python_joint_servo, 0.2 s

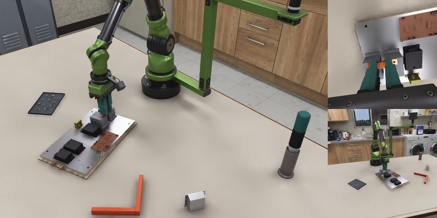R joints -17 14 -8 126 -8 47 62, 315 56 73, -1 1 -100, 93 37 0, 17. Camera 781 890 757, -54 -60 -59, -74 67 0
arm.servo_j([-0.295, 0.240, -0.137, 2.205, -0.147, 0.820, 1.089])
arm.gripper.move(0.017)

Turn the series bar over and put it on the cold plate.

arm.servo_j([-0.295, 0.248, -0.137, 2.206, -0.144, 0.810, 1.092])
arm.gripper.move(0.032)
